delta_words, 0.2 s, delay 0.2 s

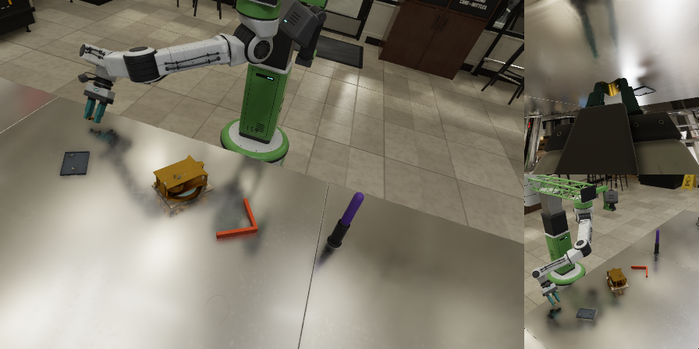R -523 807 1061, -21 79 -57, 94 -1 -35, 32. Base. Camera 846, 12 68 73, 99 -17 0

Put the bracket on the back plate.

R right 3 up 1 away 6 tipnear 24 tipleft 9 close 32 B500500500
